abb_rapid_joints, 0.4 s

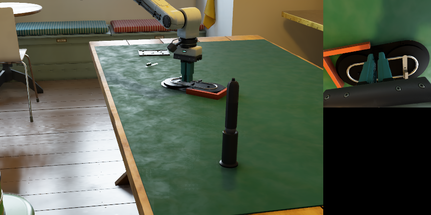R joints -45 80 114 104 106 70 70, 837 4 51, 0 0 -100, -72 69 0, 11. Torso joints 435. Base. Camera 405 -1727 578, 18 92 -34, 98 -19 0
MoveAbsJ [-45.0,80.2,113.7,103.9,106.2,69.8,70.0], vmax, fine, tool0;
g_MoveTo 10.7;
Set_torso [435.2];
Set_base [0.0,0.0,0.0];

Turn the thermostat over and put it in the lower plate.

MoveAbsJ [-44.8,79.6,114.2,103.3,106.8,69.4,69.9], vmax, fine, tool0;
g_MoveTo 0.4;
